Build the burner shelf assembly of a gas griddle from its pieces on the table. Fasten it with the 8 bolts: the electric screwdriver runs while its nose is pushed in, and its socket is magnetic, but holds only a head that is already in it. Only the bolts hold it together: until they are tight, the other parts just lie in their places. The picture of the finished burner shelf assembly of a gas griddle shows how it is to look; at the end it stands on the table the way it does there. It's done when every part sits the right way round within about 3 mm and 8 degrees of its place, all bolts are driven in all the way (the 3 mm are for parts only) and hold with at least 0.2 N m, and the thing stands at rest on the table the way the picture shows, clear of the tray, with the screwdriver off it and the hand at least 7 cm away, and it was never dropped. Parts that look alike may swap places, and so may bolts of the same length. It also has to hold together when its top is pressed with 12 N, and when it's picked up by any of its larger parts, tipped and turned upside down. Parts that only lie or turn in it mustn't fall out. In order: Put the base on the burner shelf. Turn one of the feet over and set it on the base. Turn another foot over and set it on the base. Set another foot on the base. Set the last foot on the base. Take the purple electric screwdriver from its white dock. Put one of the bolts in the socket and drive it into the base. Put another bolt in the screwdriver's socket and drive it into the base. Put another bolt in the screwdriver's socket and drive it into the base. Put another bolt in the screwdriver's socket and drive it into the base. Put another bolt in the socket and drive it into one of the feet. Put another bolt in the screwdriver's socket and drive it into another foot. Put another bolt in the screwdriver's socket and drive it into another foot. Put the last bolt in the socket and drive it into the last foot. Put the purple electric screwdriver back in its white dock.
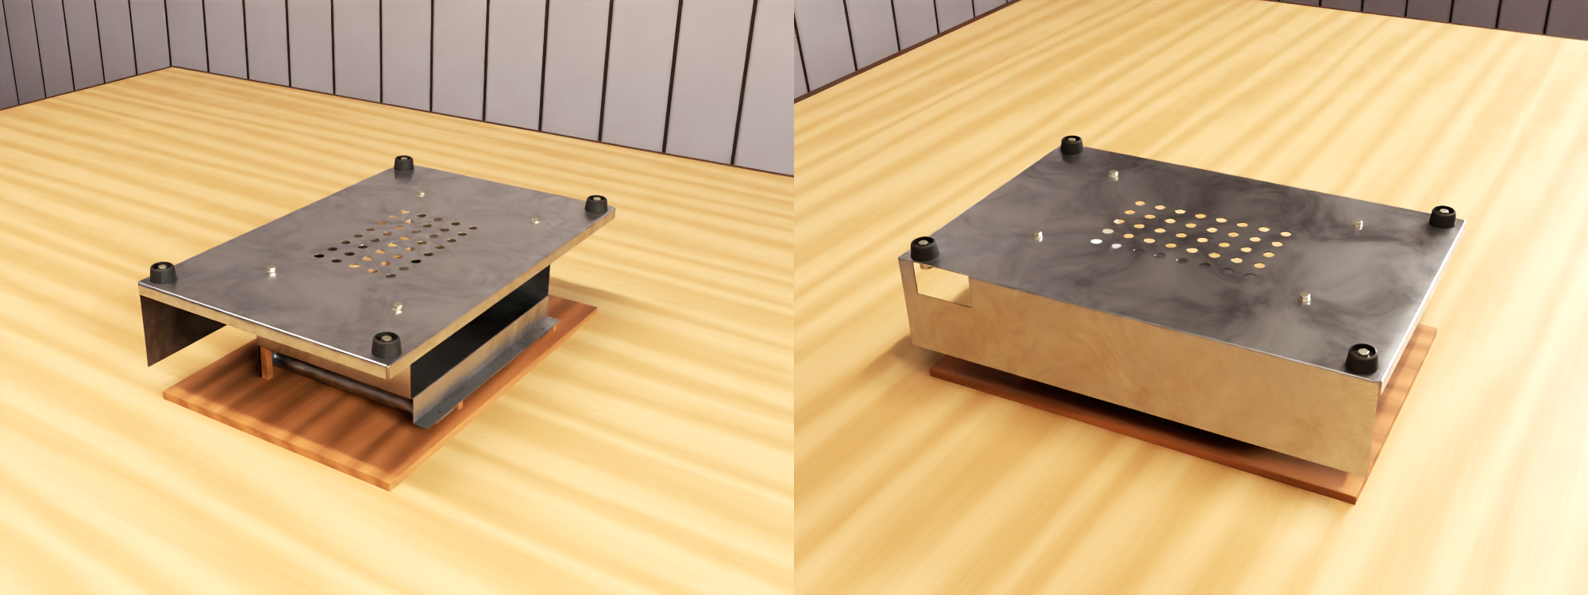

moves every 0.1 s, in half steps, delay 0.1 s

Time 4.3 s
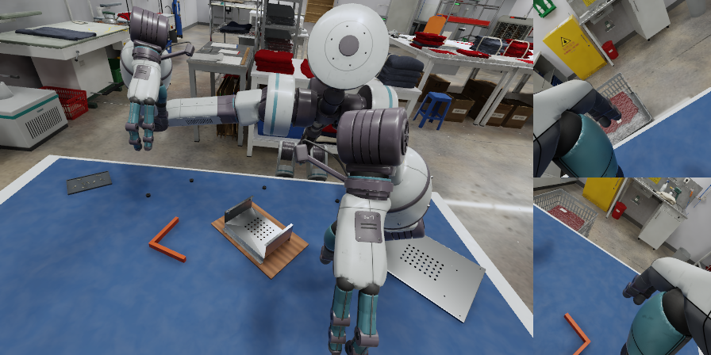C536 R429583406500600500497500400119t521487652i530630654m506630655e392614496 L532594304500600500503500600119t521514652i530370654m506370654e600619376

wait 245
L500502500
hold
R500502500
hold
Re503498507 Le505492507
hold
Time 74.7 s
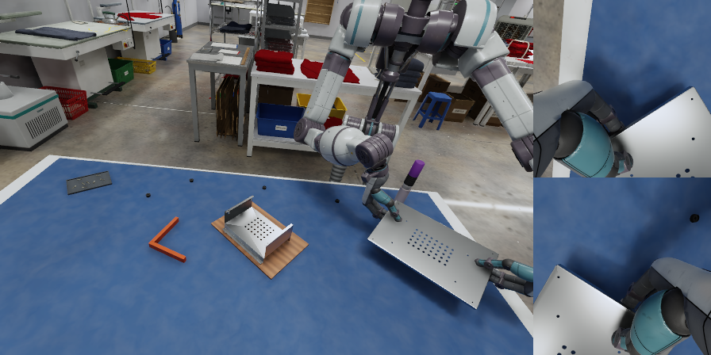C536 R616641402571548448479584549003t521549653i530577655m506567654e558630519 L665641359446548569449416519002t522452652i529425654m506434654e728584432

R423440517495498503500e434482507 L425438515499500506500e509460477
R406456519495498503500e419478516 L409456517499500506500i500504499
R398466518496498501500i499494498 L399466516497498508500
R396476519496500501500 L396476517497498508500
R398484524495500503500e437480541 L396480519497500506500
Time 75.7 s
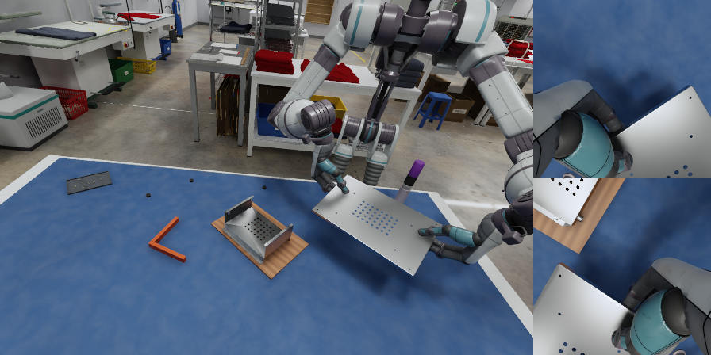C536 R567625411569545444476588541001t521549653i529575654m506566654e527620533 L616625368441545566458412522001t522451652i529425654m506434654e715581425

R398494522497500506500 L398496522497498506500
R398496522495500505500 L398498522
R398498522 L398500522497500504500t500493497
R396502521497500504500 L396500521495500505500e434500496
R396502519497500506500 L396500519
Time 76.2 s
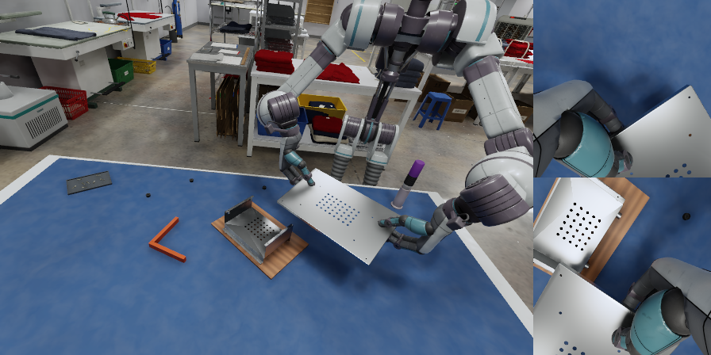C536 R543624416568544442474589538001t522550653i529575654m506566653e515614544 L591625373438544566461411523001t522451652i529425654m506434654e697583423

R394500521495500505500 L396498517495498503500t500493498
R396502523495500505500 L396500519495498505500i500505499
R396504523497500506500 L398502522495500505500
R396502521497502506500 L400502522493500503500
R396504521497502506500 L400504522493498503500e426490505
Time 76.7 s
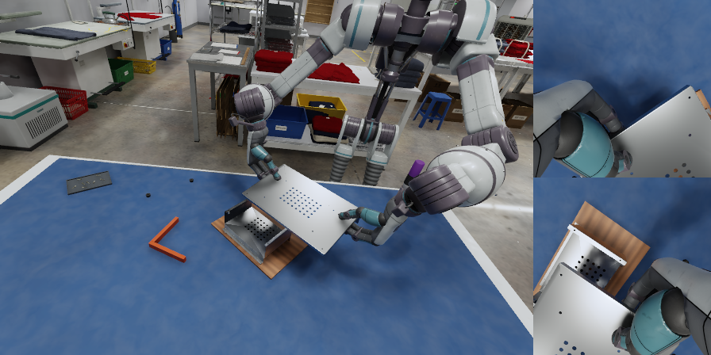C536 R512625421567544440471590534001t522550653i529575654m506566653e507608552 L561625378436543564466410526000t522450652i529425654m506434654e678583423

R398510522497500508500 L400510522493498503500
R406524521497500508500 L408524519493498503500
R421544517497500506500 L423544515495500503500
R448560513 L452562509m500505498
R475560504 L479564503
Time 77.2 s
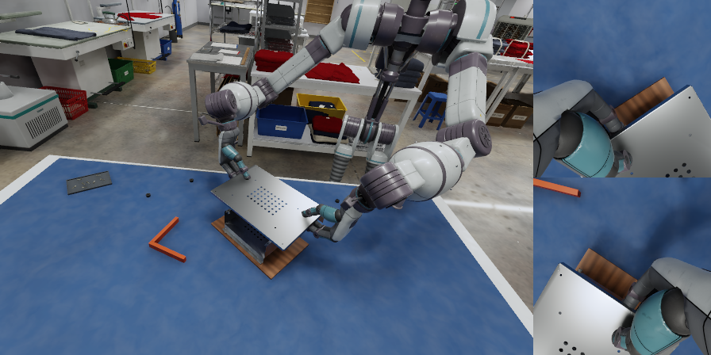C536 R488632426566544439468590531001t522550653i529575654m506567653e501603557 L537632383435543563469410529000t522450652i529426654m506434654e658581427

R496550499t500509497 L500552498
R504536499 L506538499
R504520501m500496498 L504522499
hold
hold
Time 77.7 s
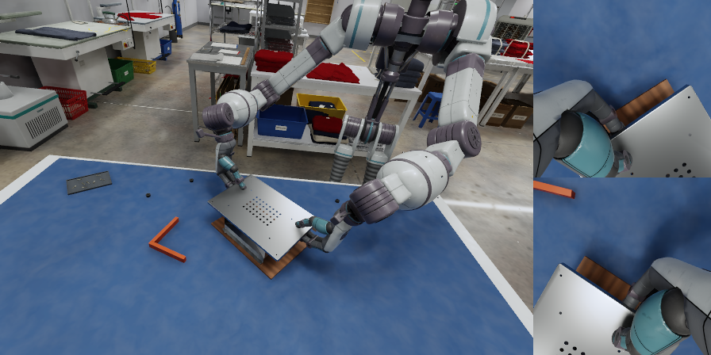C536 R487642426565544439468590530001t521550653i529575654m506566653e504605557 L536642383435543563469410529000t522450652i529425654m506434654e653583430

hold
hold
L502500498498500500500
Lm500504497
L502498500t499493498
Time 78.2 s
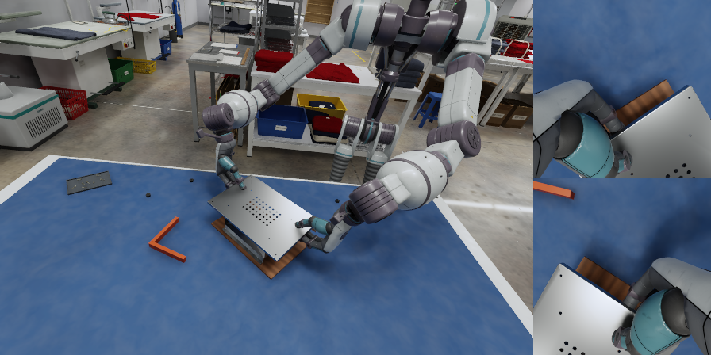C536 R487642426565544438468590531001t521550653i529575654m506566653e504605557 L536642382435543562469410530000t522451652i529425654m506434654e653583430

hold
hold
hold
hold
hold
hold
hold
hold
hold
Lt500494498
hold
hold
hold
hold
hold
Rt499509497 Lm500504498
hold
hold
Rt500509497
hold
hold
hold
hold
hold
hold
Lt499494498
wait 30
Rm501495498
hold
hold
hold
Ri501495499
hold
hold
hold
hold
hold
Rt500508497
hold
hold
hold
hold
hold
hold
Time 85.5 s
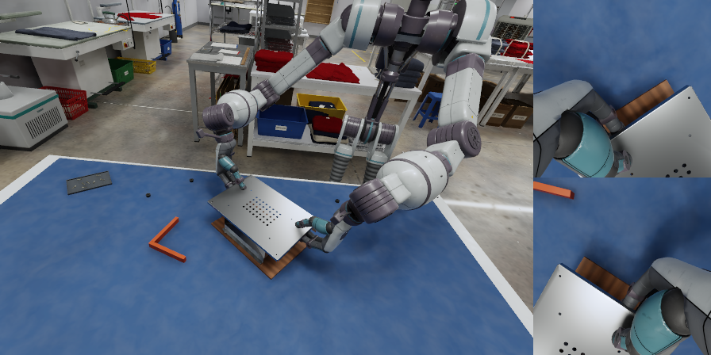C536 R487642426565545438468590531001t521549653i530575654m507566654e504605557 L536642383435543562469410530000t521451652i529425654m506434654e653583430

hold
hold
hold
hold
hold
Rt501509498
hold
Rt501509497
hold
hold
hold
hold
hold
hold
hold
Li500505499
hold
Lt499495498
hold
hold
hold
hold
hold
hold
Rm500495497
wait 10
R500500502500500502500
R500504502497500504500 L500502500496500501500
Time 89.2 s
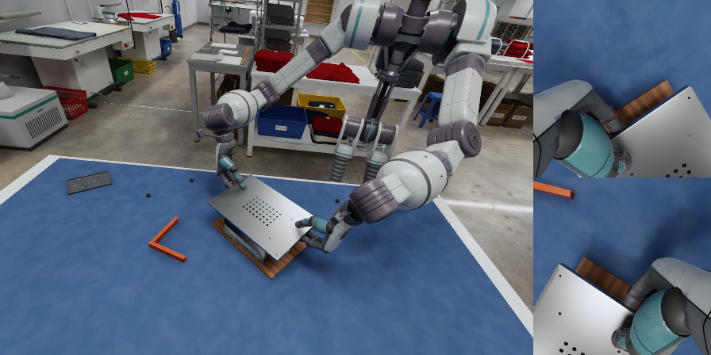C536 R487642426565545438468590531001t522549653i530575654m506566653e504605557 L536642383435543562469410530001t521451652i529426654m506434654e653583430

R502506502497502506500 L500506500493500503500
R501508504495502507500 L500512500493502505500
R501510504493502507500 L500512500493502507500i500506498
R501518504495502507500 L500518500493502505500e514510502
R501522504495502505500 L500522500493502503500
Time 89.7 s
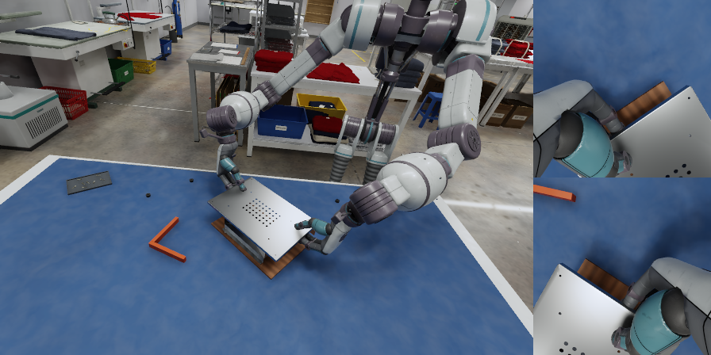C536 R487645426562544435464590527001t522549653i530575654m506566653e506606561 L536645383433543561473410534000t521451652i529426654m506435654e655586431

R502522502497500504500 L500520500
R500520502 L500518500
R500514500 L500514500498500500500
R500510500 L502510500
R500504500 L502506500
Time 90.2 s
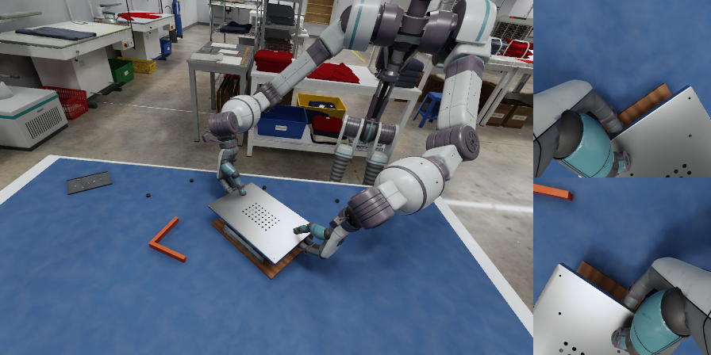C536 R487650427562544435463589525001t522549653i530575654m506566653e508608562 L535650383433544560474410536000t521451652i529427654m506435654e655587432

R500502502 L500504500
R500502502 L500504500i500504499
R500504502m500496498 Lm500503499
hold
Lt500493498
R500502500
Lm501502499
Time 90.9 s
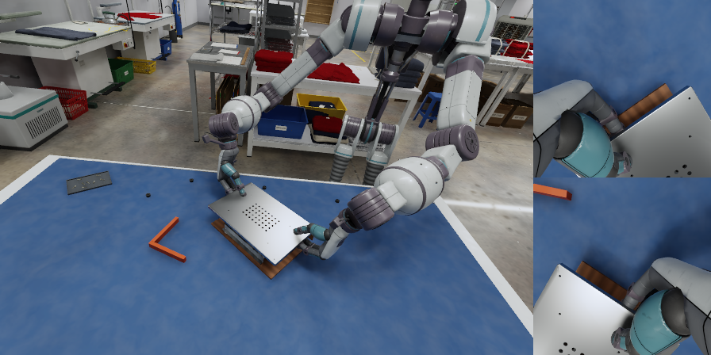C536 R487651427561544434463589525001t522548653i530574654m506565653e508609562 L536651382433544560474410536001t521453652i530427653m506436654e655587432

Lt499492498
hold
hold
hold
hold
hold
hold
hold
hold
Rm500497498
hold
L500504502
hold
hold
hold
Lt500492497
hold
hold
Lm500501499
hold
hold
hold
hold
hold
hold
hold
hold
hold
hold
hold
hold
hold
hold
hold
Rt500509497
hold
Rm500498499
Rt500510497
hold
hold
hold
hold
Rt499510497
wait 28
Ri499495499
hold
hold
Ri500495498
hold
hold
Ri500496499
hold
hold
hold
hold
hold
hold
Lt500491498
hold
hold
Lt500492497
hold
hold
hold
Lm499501500
hold
Lm500501500
hold
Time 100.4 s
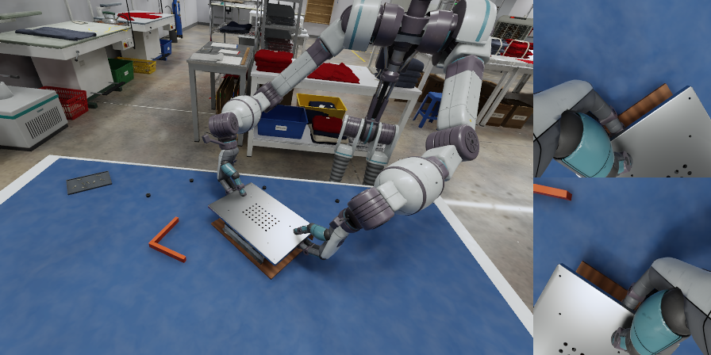C536 R487650427561544434463589525001t522548653i529574654m506565653e508609562 L536651383433544560474411537001t521452652i530427653m506435654e655588432

hold
hold
Rt499510497
hold
hold
hold
hold
hold
hold
hold
hold
hold
hold
Rm500498499
hold
hold
Ri500496499
hold
Lm500501499
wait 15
Rt498510497
hold
hold
R500504498500500500500t500501499i500501500m500501500 L498504500500500500500t500499500i500499500m500499500
Rt501496501i500503501 Lt500503501i500497501
Rt501496501i500503501m500502501 Lt500504501m500498501
Rt501496501i500503501m500502501 Li500497500
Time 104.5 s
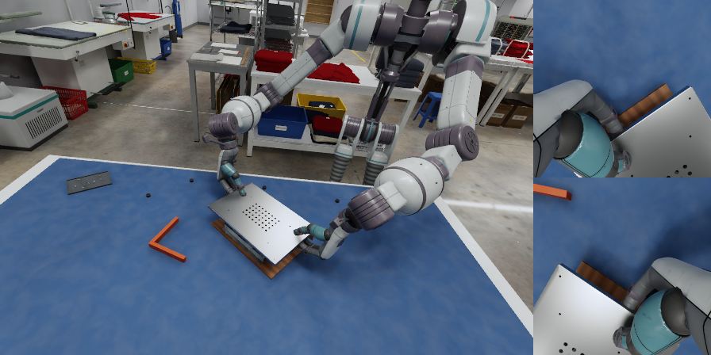C536 R487651427561544434463590525000t520550652i529573653m506565653e508609562 L536651383433544560474410536000t521451652i530428653m506435653e655588432

Ri500502500m500502500 Lt500502500i500498500m500498500
Rt500498500i500502500m500502500 Lt500502500i500498500m500498500
Rt500494500i500505500m500506500 Lt500506500i500495500m500494500
Rt500490500i500510500m500512501 Lt500510501i500490501m500487501
Rt500488500i500512500m500514501 Lt500511501i500489501m500486501
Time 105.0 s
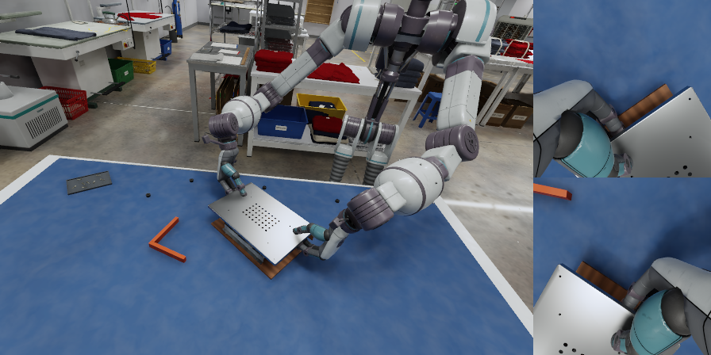C536 R487651427561544434463589525008t521545653i529577654m506569653e508609562 L536651382433544560474411537008t521456652i530424653m506431654e655588432

Ri500508501 Li500493501
Ri500503501 Li500498500
Ri500499500 Li500501500
Ri500498500 Li500502500m500499500
Ri500497500 Li500502500
Ri500497500 Li500502500
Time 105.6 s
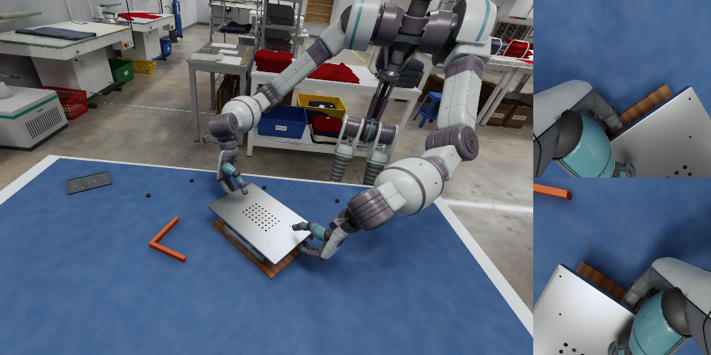C536 R487651427561544434463589525032t521533653i529587655m506583654e508609562 L535651382433544560474411537030t521467653i530416654m506417655e655588432

Ri500497500
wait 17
R500500502 L502500500
R493500509502500502500 L509500491498498500500
R481498517503500505500 L519500483496498497500
R472498528505502505500 L530498474497500495500
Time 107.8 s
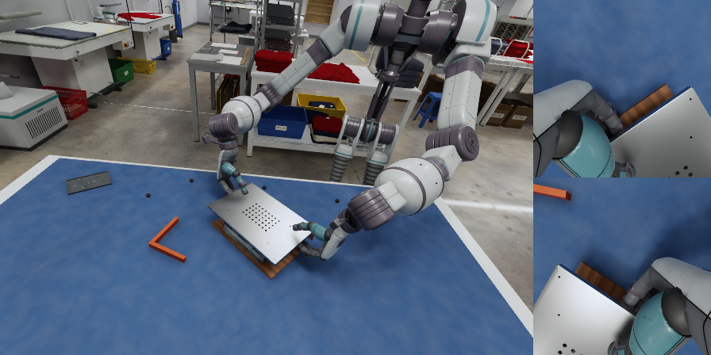C536 R487651427561544435462589525030t521533653i529584655m506583654e508609563 L536651382433544560474411537030t521467653i530417654m506417655e656588432

R467496536507502505500 L535496467495500493500
R462488539507500507500 L540488461493500493500
R461470535505500507500 L538470463493500493500
R472440526503500505500e471466520 L526440473e528474476
R486416516 L516416486
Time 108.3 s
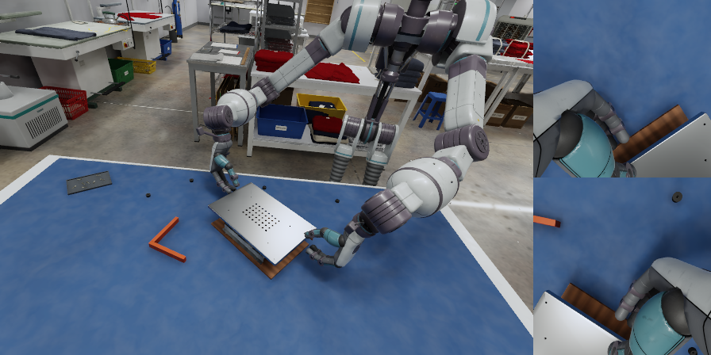C536 R478648436558551436458586530030t521533653i529584655m506583654e504604568 L545648373435551557469414541030t521467653i530417654m506417655e661585428

R495408509 L507408493
R497418506 L507416495
R495432503 L503434496
R493448503 L503448494
R498472502 L503470496
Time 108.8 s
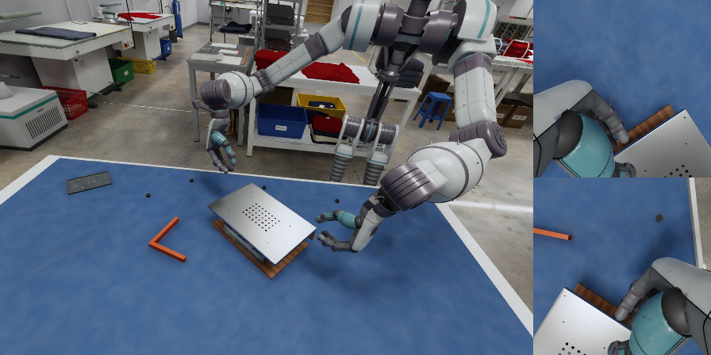C536 R475627439557552436457585531030t521533653i529584655m506583654e497596570 L548628371435552556468415542030t521467653i530417654m506417655e666579423

hold
hold
hold
hold
hold
hold
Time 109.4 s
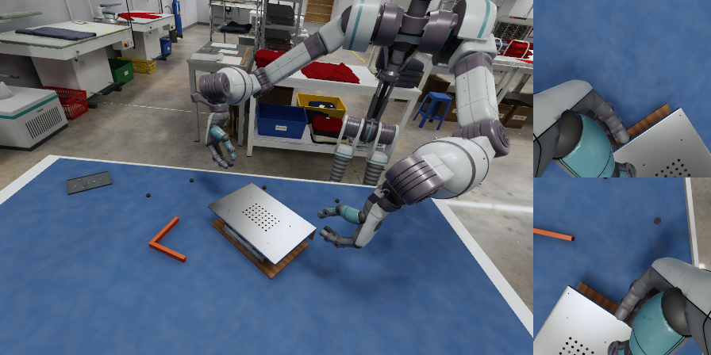C536 R475623439558552437457585531030t521533653i529584655m506583654e496595570 L548624371436551557469415542030t521467653i530417654m506417655e666578422

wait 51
R500478500 L500478500
R500438500 L500438500e508474485
R498406500 L500404500
R500400500 L500394500
R500426502 L500424502
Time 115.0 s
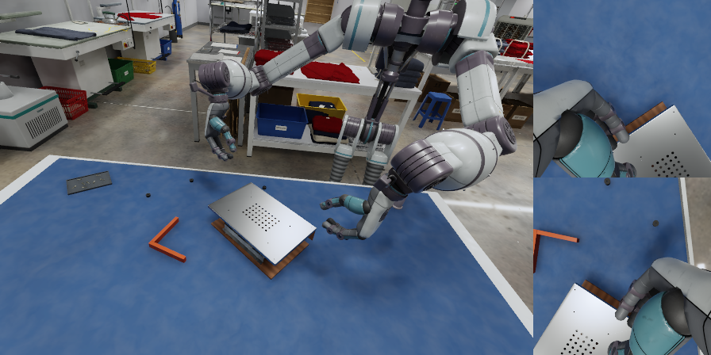C536 R475612439557552436457585530030t521533653i529584655m506583654e493591569 L548612370435551556469415542030t521467653i530417654m506417655e668573420

R498462500 L500460498
hold
hold
hold
hold
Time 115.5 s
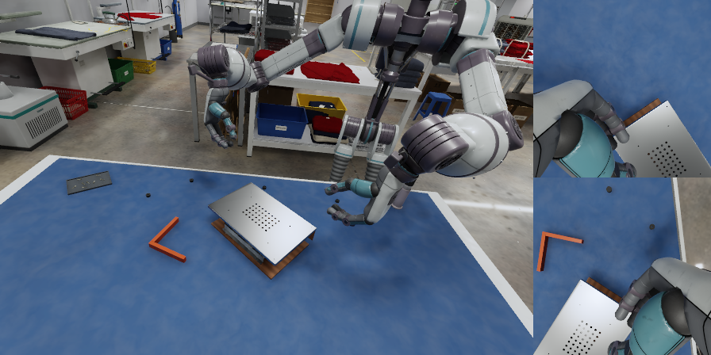C536 R474603439557552437457585531030t521533653i529584655m506583654e490588568 L548603371436551557468415541030t521467653i530417654m506417655e668570418

L500500502
hold
B500499500
B499496501
R500500500 B498493502
